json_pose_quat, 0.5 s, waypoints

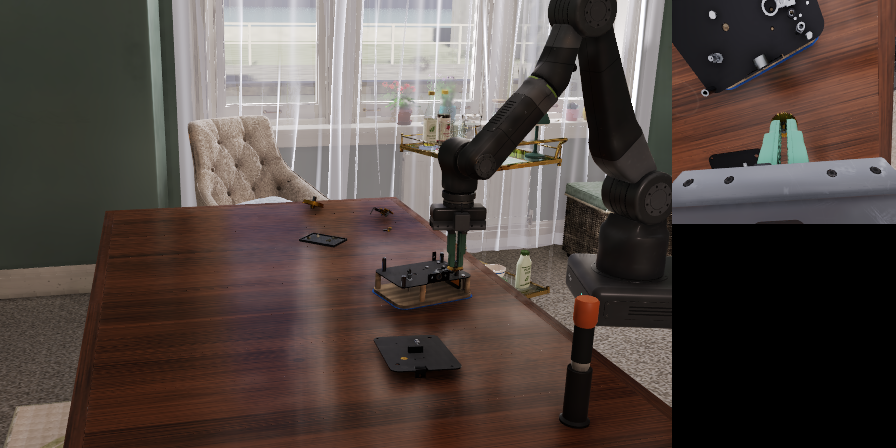R 463 116 884, -1 1 -100, -99 -13 1, 7. Base. Camera 621 1679 1403, 6 -96 -27, -100 -7 1
{"arm": {"position": [0.463, 0.116, 0.884], "rotation": [0.000, -0.751, 0.661, 0.005], "gripper": 0.007}, "base": [0.000, 0.000, 0.000]}

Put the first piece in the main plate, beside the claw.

{"arm": {"position": [0.506, 0.007, 0.872], "rotation": [-0.001, -0.874, 0.485, 0.002], "gripper": 0.000}}
